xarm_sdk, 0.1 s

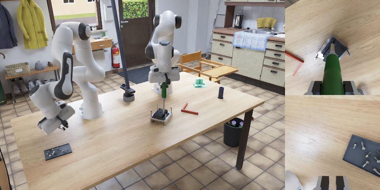R 359 -639 149, 8 38 -92, 17 -91 -37, 10. L 493 -10 289, 0 -1 -100, -42 -91 1, 30. Camera 1548 -870 845, -76 50 -41, 56 83 -3
right.set_servo_cartesian([359.1, -639.3, 148.9, -158.2, -7.8, 7.3])
right.set_gripper_position(104)
left.set_servo_cartesian([492.9, -10.5, 289.0, 179.7, -0.1, -24.7])
left.set_gripper_position(323)

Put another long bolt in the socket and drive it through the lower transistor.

right.set_servo_cartesian([353.3, -651.2, 142.3, -162.0, -5.1, 4.2])
right.set_gripper_position(105)
left.set_servo_cartesian([492.9, -10.6, 289.9, 179.7, 0.0, -24.8])
left.set_gripper_position(2)
